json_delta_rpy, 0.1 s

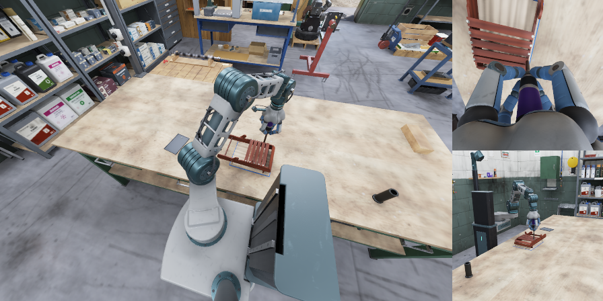R -114 -520 176, 2 -2 -100, -60 -80 1, 21, tips 0 -20 156, 19 0 156, 0 20 155, -19 0 154. Base. Head -75 54. Camera -41 93 775, 15 -57 -81, -97 -26 0

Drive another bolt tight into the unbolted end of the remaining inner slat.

{"arm": {"position": {"x": 0.0, "y": 0.0, "z": -2.2}, "grip": 0.04}}
